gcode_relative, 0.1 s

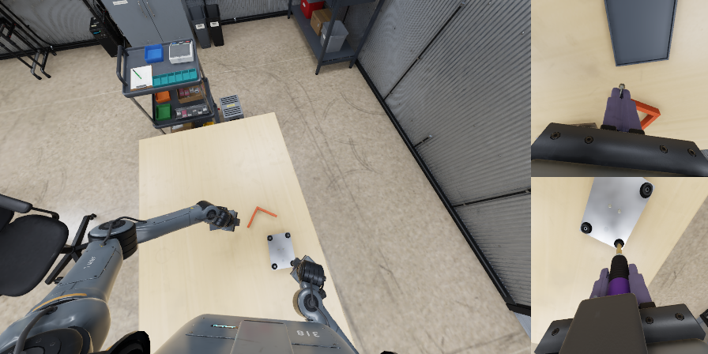R 141 -145 208, 0 1 -100, 76 -65 -1, 29. L 318 166 80, 1 -20 -98, 100 -9 3, 3. Base. Camera 216 4 1055, 36 2 -93, 7 -100 0

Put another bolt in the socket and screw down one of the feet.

T1 G91 G1 X0.0 Y0.0 Z0.0 A0.0 B0.0 C0.0 S0.0
T2 G91 G1 X-8.3 Y-14.3 Z1.3 A-1.8 B-2.8 C-9.4 S0.0
